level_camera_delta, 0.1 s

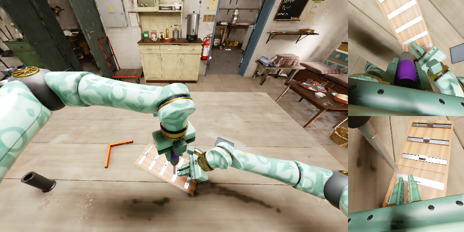R 28 532 209, -70 72 1, 1 -1 100, 10. L 1 358 196, 1 100 -1, 91 0 41, 33. Base. Camera 1338, 0 68 73, 100 0 0

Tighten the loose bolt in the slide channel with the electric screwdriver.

R505509484500509501500 L500500500500500500490 B500500500
